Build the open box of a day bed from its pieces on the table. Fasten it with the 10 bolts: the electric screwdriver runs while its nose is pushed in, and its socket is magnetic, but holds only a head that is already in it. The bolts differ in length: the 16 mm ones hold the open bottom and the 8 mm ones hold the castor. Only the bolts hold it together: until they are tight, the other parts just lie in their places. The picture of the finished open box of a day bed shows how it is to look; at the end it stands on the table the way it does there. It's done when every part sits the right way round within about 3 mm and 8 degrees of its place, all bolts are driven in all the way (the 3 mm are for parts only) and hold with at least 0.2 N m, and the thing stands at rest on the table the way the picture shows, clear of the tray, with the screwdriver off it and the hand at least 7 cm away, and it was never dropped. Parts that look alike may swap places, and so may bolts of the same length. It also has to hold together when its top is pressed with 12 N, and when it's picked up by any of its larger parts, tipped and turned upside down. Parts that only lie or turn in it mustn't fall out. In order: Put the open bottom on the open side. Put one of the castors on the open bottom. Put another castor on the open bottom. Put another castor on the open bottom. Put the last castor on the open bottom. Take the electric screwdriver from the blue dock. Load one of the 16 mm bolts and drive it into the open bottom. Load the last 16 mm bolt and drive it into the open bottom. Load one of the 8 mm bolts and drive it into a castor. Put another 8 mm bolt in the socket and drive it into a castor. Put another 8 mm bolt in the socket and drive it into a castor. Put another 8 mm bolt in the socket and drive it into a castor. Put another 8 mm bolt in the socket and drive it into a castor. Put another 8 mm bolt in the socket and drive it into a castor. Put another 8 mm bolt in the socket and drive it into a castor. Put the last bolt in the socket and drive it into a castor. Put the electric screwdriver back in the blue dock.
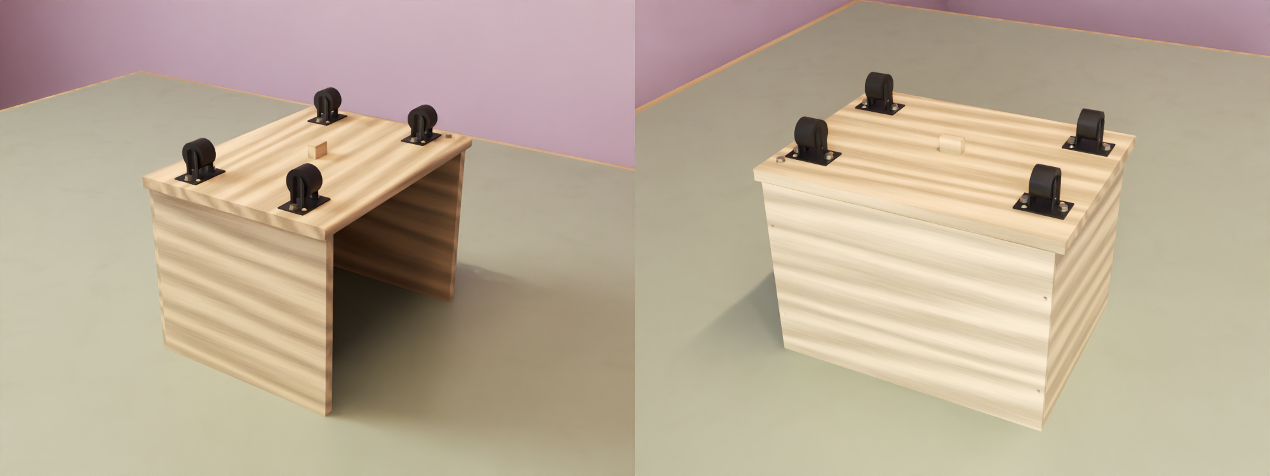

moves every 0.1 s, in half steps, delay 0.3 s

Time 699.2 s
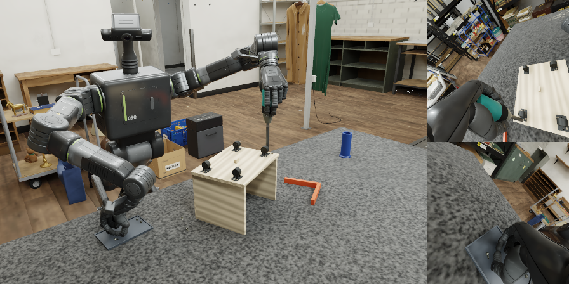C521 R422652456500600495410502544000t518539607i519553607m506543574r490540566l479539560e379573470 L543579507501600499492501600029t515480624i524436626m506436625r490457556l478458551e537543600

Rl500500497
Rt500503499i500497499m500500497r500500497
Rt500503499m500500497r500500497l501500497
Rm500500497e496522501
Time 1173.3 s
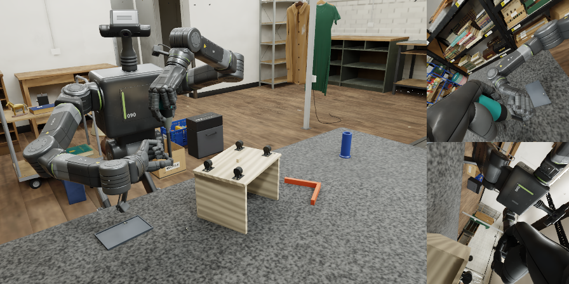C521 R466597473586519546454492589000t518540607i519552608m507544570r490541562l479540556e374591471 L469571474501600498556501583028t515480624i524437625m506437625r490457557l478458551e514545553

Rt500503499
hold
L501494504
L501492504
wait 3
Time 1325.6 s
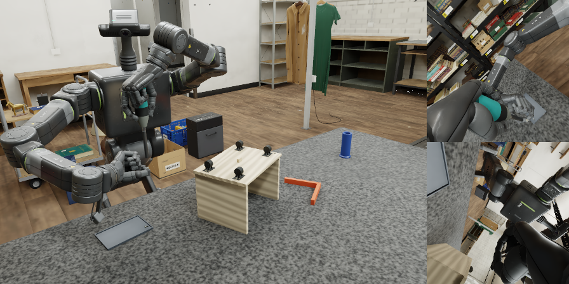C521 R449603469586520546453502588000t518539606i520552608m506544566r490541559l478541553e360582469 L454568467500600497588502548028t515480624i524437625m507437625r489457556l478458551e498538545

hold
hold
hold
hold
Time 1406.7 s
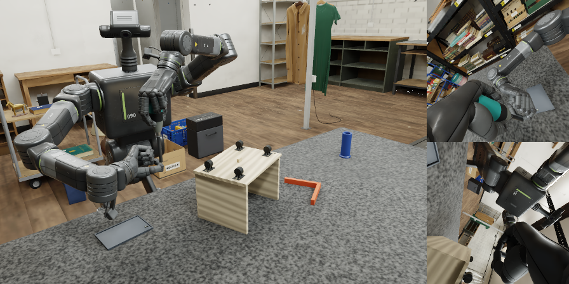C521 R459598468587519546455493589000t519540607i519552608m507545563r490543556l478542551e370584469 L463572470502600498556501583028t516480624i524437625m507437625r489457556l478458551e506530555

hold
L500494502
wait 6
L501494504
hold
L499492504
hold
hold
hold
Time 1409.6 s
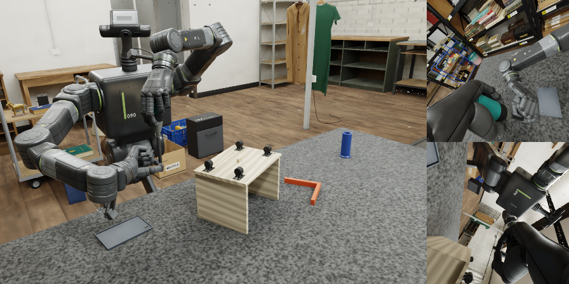C521 R459599467587519546454493589000t518540607i519552608m507545563r490543556l478542551e370584469 L462572471502600499522501598028t516480624i524437625m507437625r489457556l478458551e501520558

L501496504500502498500
L501496504500512500500
L501496504500510500500
hold
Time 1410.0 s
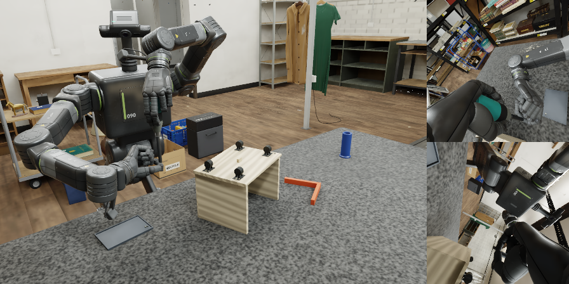C521 R459598468587519546454493589000t518540607i519552608m507545563r490543556l478542551e370584469 L461572472503600499500501600028t516480624i524437625m507437625r489457556l478458551e496516559

hold
hold
hold
Ri503485488
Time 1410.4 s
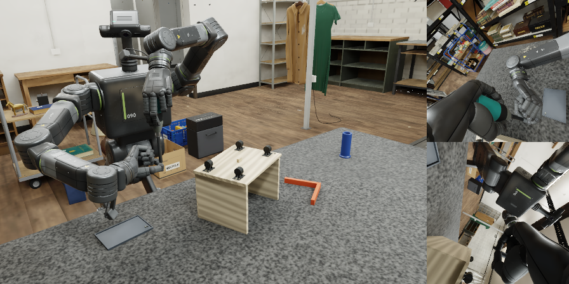C521 R459598468587519546454493589000t518540607i519552608m507545563r490543556l478542551e370584469 L461572472503600499505501600028t516480624i524437625m507437625r489457556l478458551e497517559

L501498504
L501500504500508500500
L501500504500520500500e514514497
L499498504500528500500
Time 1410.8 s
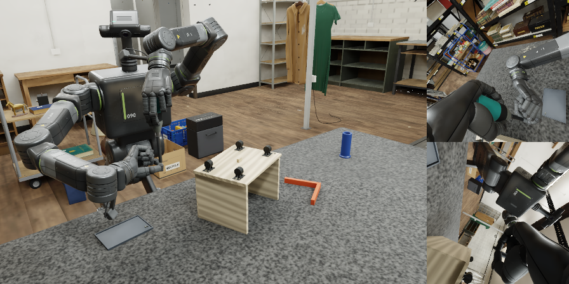C521 R459598467587519546455493589000t518540607i519552608m507545563r490543556l478542551e370584469 L461572472503600499505501600028t516480624i524437625m507437625r489457556l478458551e497517559

L499498504500532500500m498510496
L499496504498532502500
L499496504498532502500
L499496504498532502500m500510496
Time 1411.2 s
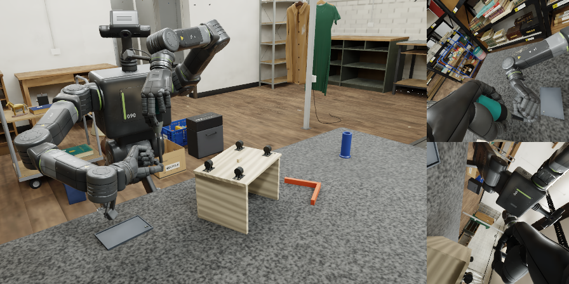C521 R459598468587519546454493589000t517540607i519552608m507545563r490543556l478542551e370584469 L462573471503600499518500598028t516480624i524437625m507437625r489457556l478458551e499519559

Rt501512492 L499496504500532500500
L499496504500532500500
L499496504500530500500e508524488
L501496504498516500500
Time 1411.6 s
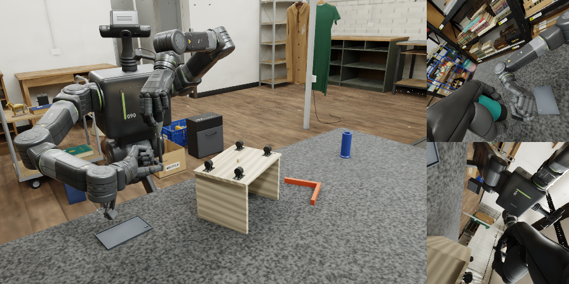C521 R459598467587519546455493589000t517541606i519552608m507545563r490543556l478542551e370584469 L462573470502600498539501592028t516480624i524437625m506437625r489457556l478458551e504524557

R501498504 L501496504498496500500
Ri503486489 L501496504500486500500
hold
Rt502513492
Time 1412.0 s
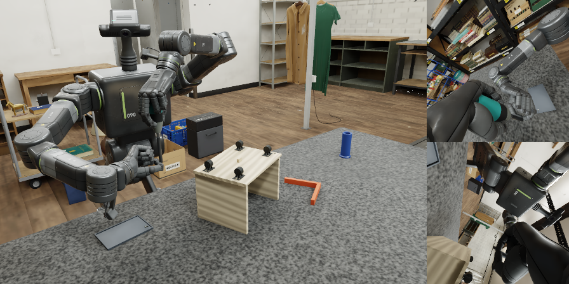C521 R459598467587519546455493589000t517540606i519552608m507545563r490543556l478542551e370583469 L463573469502600498552501585028t516480624i524437625m506437625r489457556l478458551e505528555

hold
Li498511496
hold
Lt501474493
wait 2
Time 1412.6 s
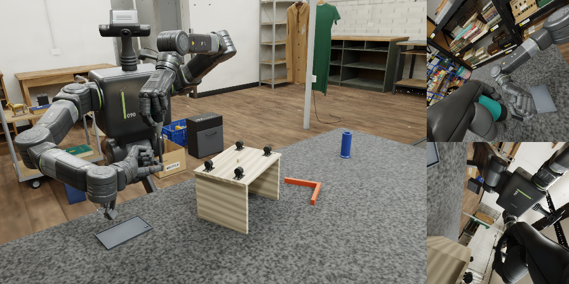C521 R459599467587519546454493589000t516540606i519551608m507545563r490543556l478542551e370583469 L463573470502600498547501588028t516480624i524437625m506437625r489457556l478458551e505527556

L501494504
hold
hold
Rt503513492
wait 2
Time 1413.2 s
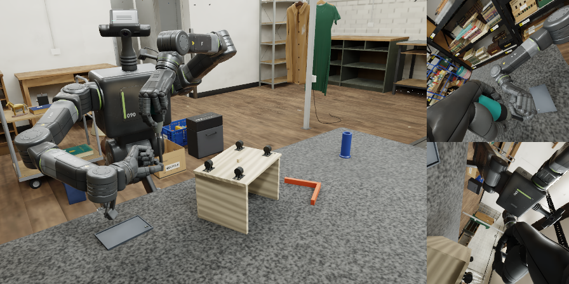C521 R459598467587519546454493589000t516540606i519551608m507545563r490543556l478542551e370583469 L463573470502600498547501588028t515480624i524437625m506437625r489457556l478458551e505527556

hold
hold
Lt500475493
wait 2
Ri503487490
Rt503514491i503488492 Lt501474493
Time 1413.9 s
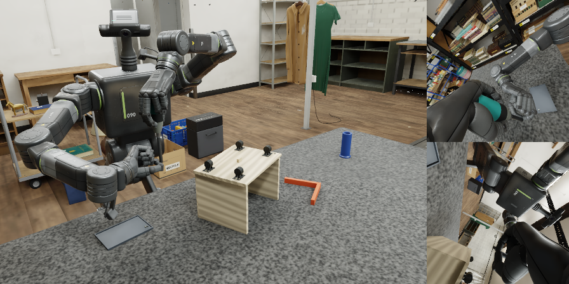C521 R459598467587519546455493589000t516540606i519551607m507545563r490543556l478542551e370583469 L463573470502600498547501588028t515480624i524437625m506437625r489457556l478458551e505527556

hold
Rt503515491
hold
Ri503487491
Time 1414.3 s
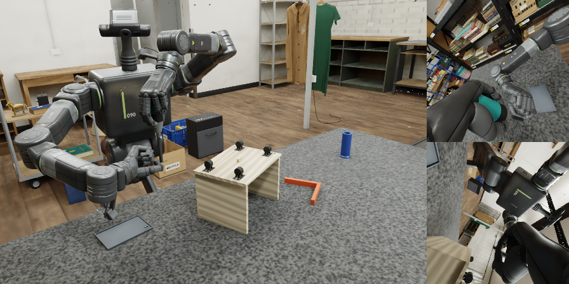C521 R459599467587519546455493589000t517541606i519550607m507545563r490543556l478542551e370583469 L463573470502600499547500588027t515480624i524437625m506437625r489457556l478458551e505527556

hold
hold
Rt503515490
hold
hold
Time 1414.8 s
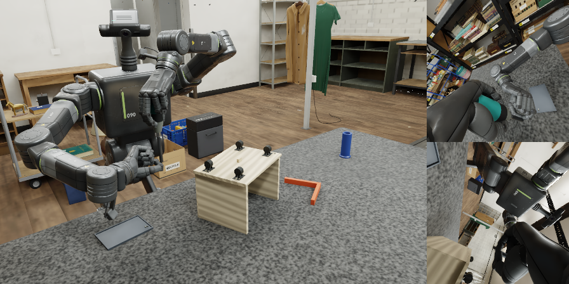C521 R459599467587519546454493589000t517541606i519550608m507545563r490543556l478542551e370583469 L463573470502600499547500588028t515480624i524438625m506437625r489457556l478458551e505527556

hold
hold
Lt500474493
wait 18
L500496502
Rt502513492i502490492m500500501r500500501l500500501
Rt502504497i501499497m500500502r500498504
Rt501496500i499507500m500497508r500498508l501497505 Lm500509496
Rt501494500i499509500m499498509r500499504l501498504
Rt500494501m499499508r500500502l500499503 L501496504
Ri499504501m500500502r500500502l500500502 L501496504498500500500
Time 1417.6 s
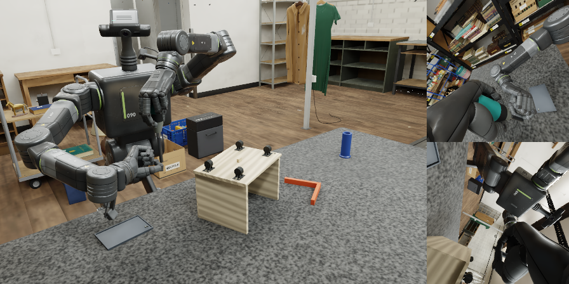C521 R459599467587519546454493589000t517541606i520551607m507545564r490542559l478542552e370583469 L463573470502600499547500588028t515480624i524438625m506437625r489457556l478458551e505527556

Rm500501502
Rr500500502l500500502 L501496504
Rr500500502l500500502
hold
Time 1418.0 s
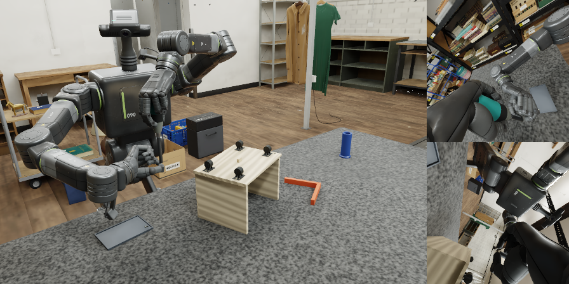C521 R459599468587519546454493589001t518535606i519559608m506543573r490541563l478540556e370583469 L463573470502600498547501588028t515480624i524437625m506437625r489457556l478458551e505527556

R498500502r500499501 L501490504
R498504502l501500501 L501482504
R496514501 L511472512500498500500
R489522498 L526468523500492500500
R485532495 L555474543500484500500m500510496e533478548
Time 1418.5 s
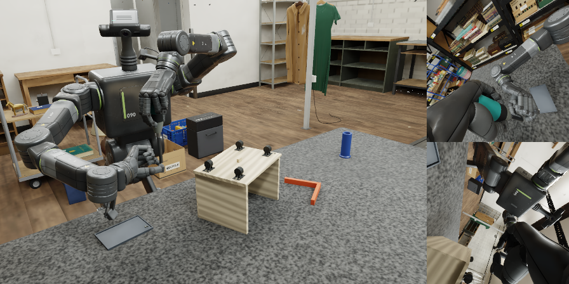C521 R459599467587519546454493589002t517535607i518560608m506544574r490540566l478539559e370583469 L463572470502600498547501588028t515480624i524437625m506437625r489457556l478458551e505527556

R482538494 L582486563500476500500
R487530497 L600496578500472500500e563480588
L604496581500472500500
R498502502 L604496579500470500500t501474493e554488592
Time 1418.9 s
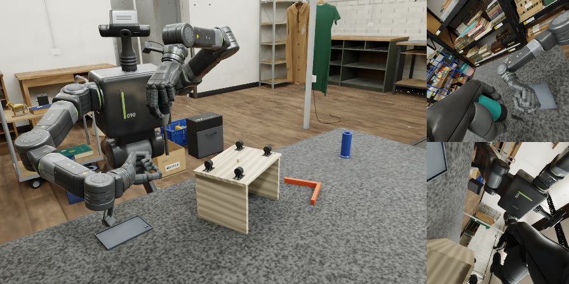C521 R457604466587519546455493589002t517535607i518560608m506544574r490540566l479539559e370585469 L469568475502600498541501591028t515480624i524437625m507437625r489457556l478458551e508525560

L599498576502470498500
L601500576502470498500
L601502576502472498500e539506590
L604500577500470500500
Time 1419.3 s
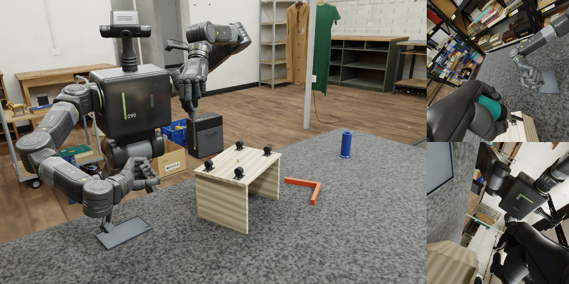C521 R456607466587519546455493589002t517535607i518560608m506544574r490540566l479539559e369587469 L488568491502600498523502597028t515480624i524437625m507437625r489457556l478458551e520522578

L602498577500470500500
L587506566500474500500e525518574
L564520549502482500500
L535532529502490500500
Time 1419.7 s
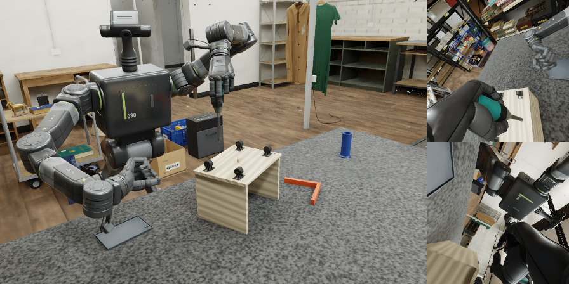C521 R456607466587519546454493589002t517535607i518560608m506544574r490540566l479539559e369587469 L507569506503600498503501600028t515480624i524437625m507437625r489457556l478458551e528522596

L513536513
L501532504
L498526502
L498514502
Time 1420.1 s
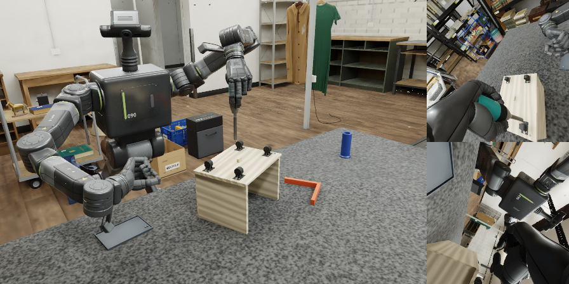C521 R456607466587519546455493589002t517535607i518560608m506544574r490540566l479539559e369587469 L518574515503600499492501600028t515480624i524437625m507437625r489457556l478458551e533526608

hold
hold
hold
hold
